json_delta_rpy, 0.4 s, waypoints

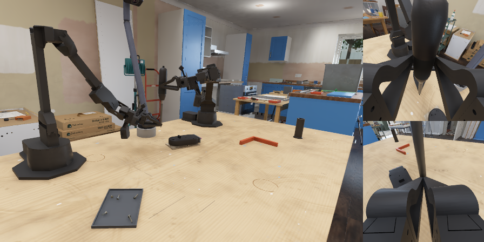R 214 -109 118, 71 62 -35, 65 -76 -4, 0. L 225 -101 277, -75 -60 -28, -63 77 3, 32. Camera 836 -689 337, -64 74 -23, 75 66 4

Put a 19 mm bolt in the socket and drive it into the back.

{"right": {"position": {"x": -0.2, "y": 0.5, "z": 0.6}, "rotation": {"roll": 0.2, "pitch": 0.0, "yaw": 0.1}, "grip": 0.24}, "left": {"position": {"x": 0.4, "y": 0.3, "z": 0.3}, "rotation": {"roll": -0.2, "pitch": -0.1, "yaw": -0.1}, "grip": 0.33}}
